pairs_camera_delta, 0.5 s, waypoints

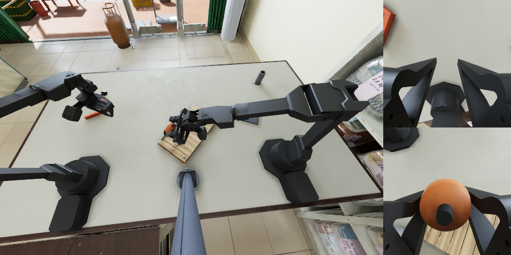R -100 16 591, -69 26 68, 16 -85 49, 38. L -385 -60 615, 0 49 87, 92 35 -19, 34. Head -6 60. Camera 652, 0 -50 -87

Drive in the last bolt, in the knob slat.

R: position x=-24 y=-7 z=-24 rotation rx=-0.9 ry=+5.4 rz=-4.3 grip=-5 | L: position x=+0 y=+1 z=+1 rotation rx=-0.8 ry=+0.1 rz=+0.6 grip=-1
